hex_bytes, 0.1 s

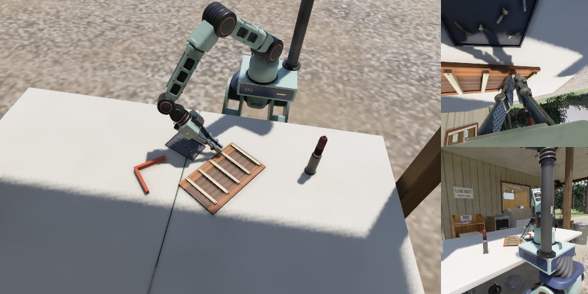R 38 989 874, 71 69 -14, 18 1 98, 7. Base. Camera 1035, 4 75 66, 100 -5 0

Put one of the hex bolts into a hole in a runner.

800800800800800800F3B800800800
